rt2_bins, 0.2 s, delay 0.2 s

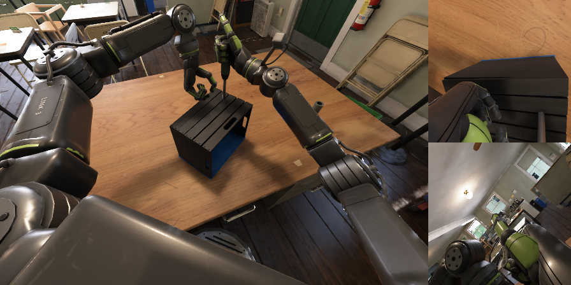R 555 223 397, -31 94 10, 94 29 18, 0, tips 64 95 80, 22 35 63, 5 32 57, -11 29 54, -28 42 69. L 525 193 250, 5 -80 -60, 39 -54 75, 2, tips 18 -35 107, 18 -60 108, 6 -44 74, -10 -40 66, -21 -39 60. Base. Camera 93 27 602, 56 20 -81, 35 -94 0

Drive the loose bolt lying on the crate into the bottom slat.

0 128 128 131 128 128 128 255 128 128 128 128 128 128 128 128 128 128 128 128 128 128 128 124 131 127 128 128 124 250 128 128 128 128 128 128 128 128 128 128 128 128 128 128 128 128 128 128
